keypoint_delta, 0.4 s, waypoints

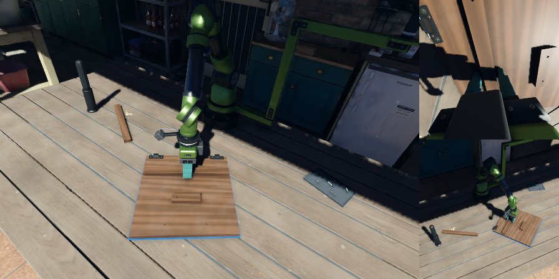R -30 564 541, 0 100 0, 7 0 -100, 38. Camera 593, 5 62 78, 100 -8 0

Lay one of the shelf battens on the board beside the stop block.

R500502500502500461497500537
